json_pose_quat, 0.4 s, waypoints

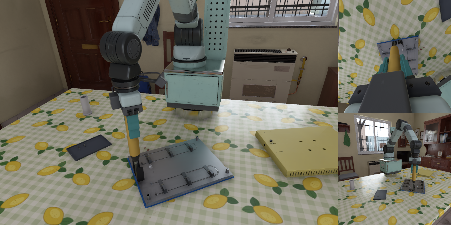R 527 -91 958, 0 0 -100, -80 -60 0, 32. Camera 1001 154 1282, -85 -25 -46, -26 96 -4
{"arm": {"position": [0.527, -0.091, 0.958], "rotation": [0.002, -0.895, 0.447, 0.002], "gripper": 0.032}}

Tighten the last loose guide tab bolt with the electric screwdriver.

{"arm": {"position": [0.528, -0.091, 0.952], "gripper": 0.000}}
